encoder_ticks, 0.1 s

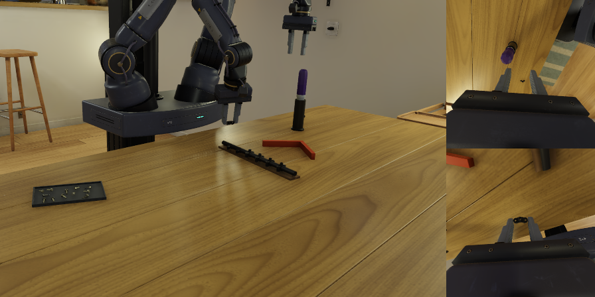R joints -62 55 -43 106 40 55 -154, 345 36 67, -23 17 -96, -44 -90 -5, 29. L joints -33 1 -41 97 -19 79 95, 372 341 281, -1 -1 -100, -98 -18 1, 38. Torso joints 454. Base. Camera 1264 -976 397, -65 70 -30, 72 69 5
1339,2670,1560,3255,2499,2671,293,29,1674,2062,1579,3156,1828,2952,3132,38,454,0,0,2048

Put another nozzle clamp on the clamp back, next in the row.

1285,2655,1526,3290,2464,2586,294,25,1674,2062,1579,3156,1828,2951,3132,38,454,0,0,2048
